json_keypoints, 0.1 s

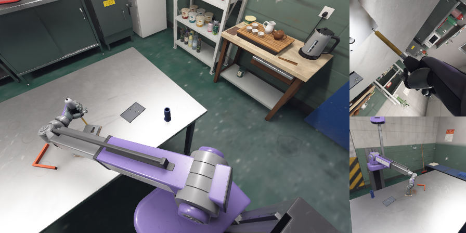R 770 161 166, -2 -100 -10, 99 0 -17, 0, tips 36 65 102, 19 31 73, 6 29 74, -8 26 69, -20 27 70. Base. Head -38 55. Camera 14 128 894, 45 -35 -82, -61 -79 0
{"arm": {"points": [772.4, 280.8, 177.8, 760.1, 161.5, 167.8, 779.8, 161.4, 164.3], "thumb": [35.8, 65.3, 101.8], "index": [19.0, 31.5, 73.5], "middle": [5.5, 29.0, 74.4], "ring": [-8.3, 25.9, 68.7], "little": [-20.0, 27.2, 69.6]}, "base": [0.0, 0.0, 0.000], "head": [-0.662, 0.960]}

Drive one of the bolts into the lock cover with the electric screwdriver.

{"arm": {"points": [772.6, 280.6, 175.3, 760.2, 161.4, 164.5, 779.9, 161.3, 161.1], "thumb": [34.3, 69.1, 99.1], "index": [19.8, 30.4, 62.6], "middle": [5.5, 29.1, 74.2], "ring": [-9.2, 28.8, 51.6], "little": [-17.7, 27.2, 48.6]}}
